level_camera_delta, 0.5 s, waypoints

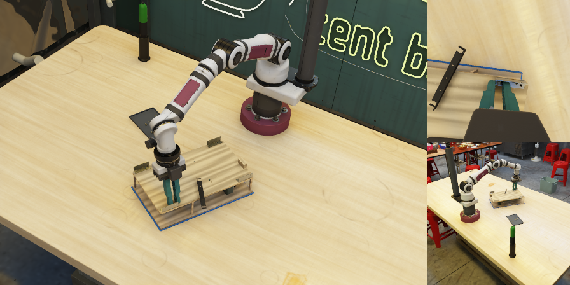R -45 1219 1135, 12 99 -11, -84 4 -54, 11. Camera 1301, 4 66 75, 100 -5 0

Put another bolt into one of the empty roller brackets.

R500496501
